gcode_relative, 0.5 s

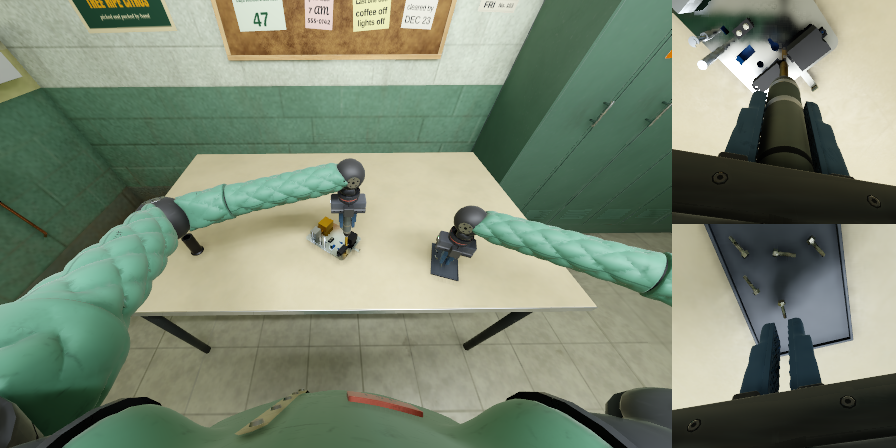R 584 -402 45, -1 1 -100, -36 -93 0, 9. L 676 -49 147, 0 0 -100, 0 -100 0, 30. Base. Head -1 47. Camera 141 -5 734, 67 -1 -74, -1 -100 0

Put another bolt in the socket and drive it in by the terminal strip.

T1 G91 G1 X0.0 Y0.0 Z0.0 A0.0 B0.0 C0.0 S9.6
T2 G91 G1 X0.0 Y0.0 Z0.0 A0.0 B0.0 C0.0 S0.2
